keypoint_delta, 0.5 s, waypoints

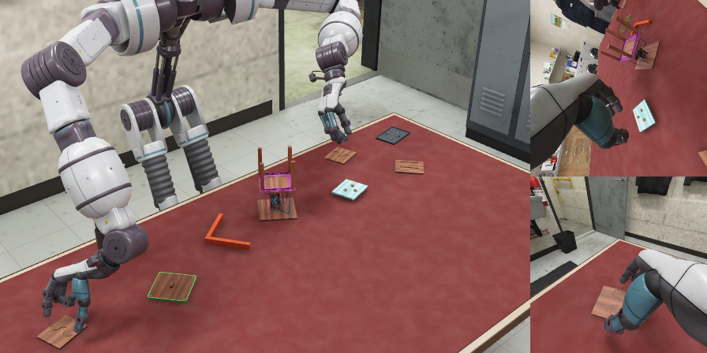R -507 1138 1262, -26 87 -42, -84 0 54, 57, tips 22 5 153, 22 110 155, 8 55 93. L 227 1012 1952, 45 86 -25, 46 2 89, 40, tips 21 -28 153, 30 -89 154, 6 -88 155. Base. Camera 1180, -1 51 86, 100 2 0

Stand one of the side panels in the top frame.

R495521497499500500505501494t500500500i499500500m500500500 L500500500503500504498500496t500500500i500500500m500500500 B500500500
